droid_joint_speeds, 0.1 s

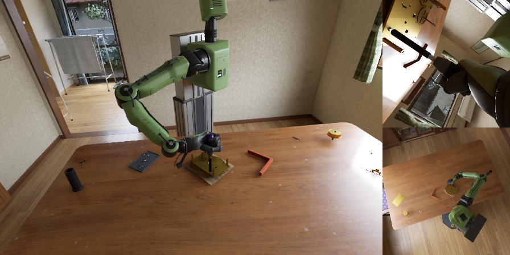R joints -36 79 103 56 -37, 407 -285 951, 87 49 -4, -49 87 -4, 0, tips 35 65 102, 20 37 68, 5 36 68, -9 33 62. Torso joints 668. Base. Camera 845 -798 1440, -68 53 -51, 65 76 -6

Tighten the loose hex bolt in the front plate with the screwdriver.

[-0.03, -0.02, -0.01, 0.00, -0.04, 1.00, 0.000, 0.000, 0.000, 0.000, 0.000, 0.000, 0.014, 0.000, 0.000, 0.000, 0.000, 0.000, 0.008, 0.000, 0.000, 0.00]
